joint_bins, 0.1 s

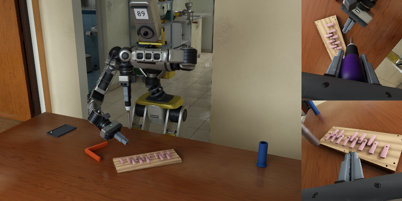R joints 37 14 -46 74 -91 54 -59, 492 72 77, 9 90 -44, 98 -15 -10, 2. L joints 109 24 -95 89 -73 93 -11, 459 77 298, 0 0 -100, -97 -26 0, 34. Torso joints 403. Base. Camera 1817 891 829, -84 -43 -33, -45 89 -2

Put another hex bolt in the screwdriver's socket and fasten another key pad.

121 126 137 122 147 139 99 8 128 127 128 128 128 128 129 56 128 128 128 128
